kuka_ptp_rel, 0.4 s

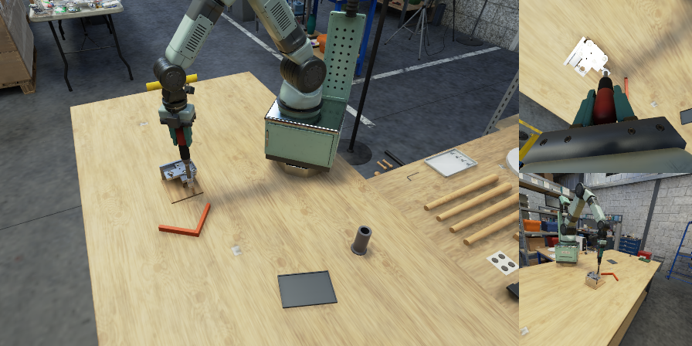R joints 43 28 -1 114 -1 40 -55, 308 -328 233, -3 0 -100, -20 98 0, 31. Camera 1030 166 841, -71 -24 -66, -32 95 1

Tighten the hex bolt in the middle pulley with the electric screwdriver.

GRIP(0.0)
